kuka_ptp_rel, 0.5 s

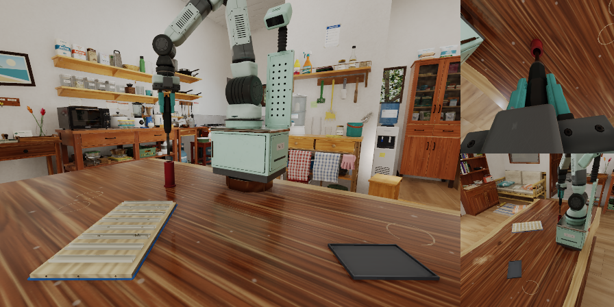R joints 1 4 -48 135 6 43 -114, 205 -252 306, 1 1 -100, 87 -49 1, 28. Camera 739 405 270, -82 -55 -16, -56 83 1

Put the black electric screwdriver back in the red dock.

PTP_REL {A1 1.16, A2 1.54, A3 -0.07, A4 0.50, A5 1.75, A6 -1.47, A7 -3.13}
GRIP(0.0)
